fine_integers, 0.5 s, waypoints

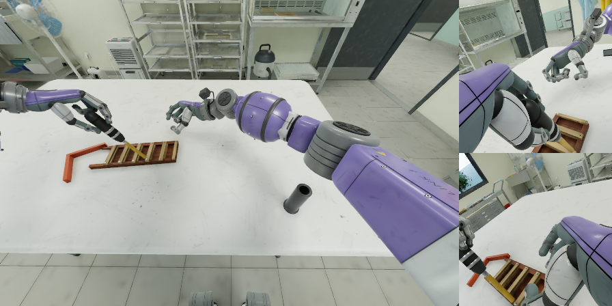R 585 204 902, -42 76 -49, 88 48 0, 29, tips 16 16 107, 16 77 108, 6 44 74, -10 40 66. L 531 366 952, 1 -43 -90, -78 57 -28, 22, tips 15 -25 125, 24 -62 125, 6 -61 126, -10 -43 56. Base. Head 0 50. Camera 183 0 1235, 64 0 -77, 0 -100 0
58456,20432,90160,-10937,-18509,-6435,2887,1644,1650,10693,1630,7720,10776,637,4353,7424,-987,4049,6608,53110,36612,95210,12490,-26164,5996,2188,1539,-2461,12452,2421,-6204,12502,595,-6092,12565,-976,-4307,5564,0,0,0,0,8732

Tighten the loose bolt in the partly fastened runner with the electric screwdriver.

58428,20436,90181,-10935,-18510,-6437,2882,1645,1646,10690,1632,7727,10775,639,4414,7275,-990,4092,6465,52953,36603,94698,12513,-26209,5906,740,1769,-4670,11837,2286,-5319,12208,568,-4986,12043,-975,-4313,5566,0,9,0,0,8724
